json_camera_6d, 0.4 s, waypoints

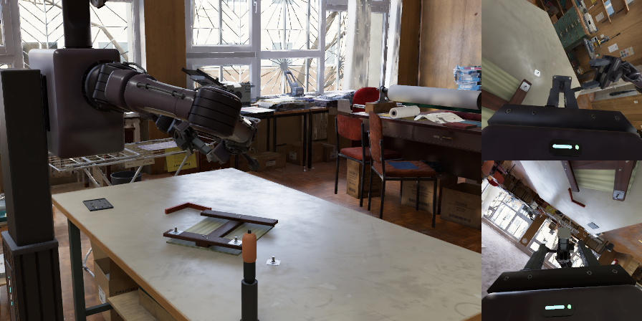R -59 -34 1619, -27 12 95, -64 72 -27, 63. L -107 -29 1726, 70 51 -50, -16 -56 -81, 9. Base. Camera 651, 0 -98 -21
{"right": {"position": [-0.059, -0.034, 1.619], "rotation": [0.721, 0.683, 0.117, -0.638, 0.720, -0.275], "gripper": 0.063}, "left": {"position": [-0.107, -0.029, 1.726], "rotation": [0.692, -0.650, 0.313, -0.163, -0.564, -0.810], "gripper": 0.009}, "base": [0.000, 0.000, 0.000]}

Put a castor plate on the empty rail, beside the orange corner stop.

{"right": {"position": [-0.055, -0.034, 1.609], "rotation": [0.720, 0.683, 0.119, -0.637, 0.719, -0.278], "gripper": 0.063}, "left": {"position": [-0.108, 0.032, 1.823], "rotation": [0.793, -0.368, 0.486, 0.278, -0.492, -0.825], "gripper": 0.000}, "base": [0.000, 0.000, 0.000]}
